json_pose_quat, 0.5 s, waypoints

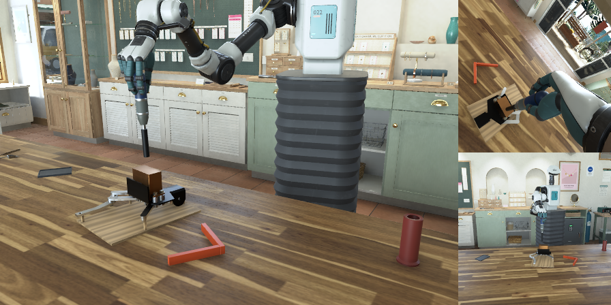R 602 -410 351, 1 -2 -100, 100 4 1, 22, tips 16 28 124, 24 63 125, 5 66 125, -10 43 55, -22 42 50. Base. Camera 1545 139 474, -92 -30 -27, -31 95 0
{"arm": {"position": [0.602, -0.410, 0.351], "rotation": [0.012, 0.694, 0.720, -0.004], "gripper": 0.022, "thumb": [0.016, 0.028, 0.124], "index": [0.024, 0.063, 0.125], "middle": [0.005, 0.066, 0.125], "ring": [-0.010, 0.043, 0.055], "little": [-0.022, 0.042, 0.050]}, "base": [0.000, 0.000, 0.000]}

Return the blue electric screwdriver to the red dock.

{"arm": {"position": [0.644, -0.347, 0.343], "rotation": [0.011, 0.815, 0.579, -0.007], "gripper": 0.007, "thumb": [0.016, 0.057, 0.113], "index": [0.022, 0.052, 0.122], "middle": [0.005, 0.049, 0.118], "ring": [-0.010, 0.042, 0.056], "little": [-0.021, 0.042, 0.050]}}
